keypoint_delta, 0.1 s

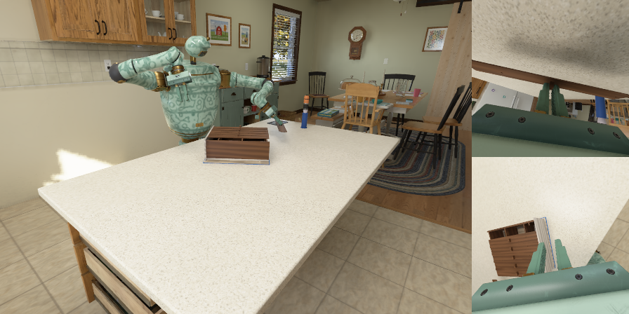R -254 184 1309, 22 93 -30, -97 24 4, 20. L 285 384 1659, 70 71 -5, 6 1 100, 7. Base. Camera 1240, 0 35 94, 100 0 0

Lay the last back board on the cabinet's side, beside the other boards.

R500500500 L483462484498499465492499479 B500500500
